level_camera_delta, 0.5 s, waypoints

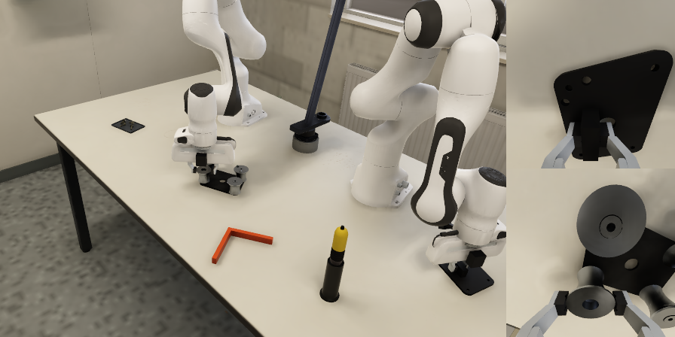R -130 763 1203, 0 100 0, 100 0 -4, 49. L 573 797 830, 0 100 0, 98 0 22, 16. Camera 818, 2 53 85, 100 -4 0

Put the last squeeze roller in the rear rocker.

R500509500500500500490 L500499500500500500484
